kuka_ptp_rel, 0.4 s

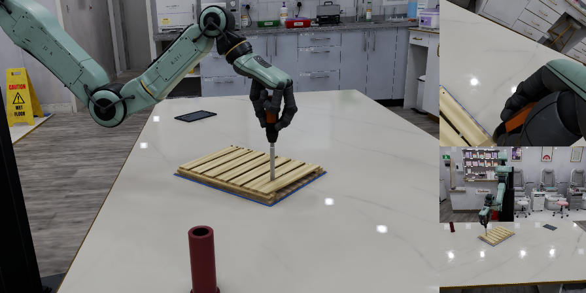R joints -1 36 95 -10 -94 13, 757 -5 170, 1 0 -100, 96 -27 1, 18, tips 19 36 148, 31 72 150, 7 76 150, -13 52 68. Torso joints 558. Base. Camera 870 -999 445, -23 92 -32, 97 22 -5

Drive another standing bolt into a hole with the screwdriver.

PTP_REL {A1 -0.60, A2 1.11, A3 -0.05, A4 -0.37, A5 -1.08, A6 0.27}
GRIP(3.7)
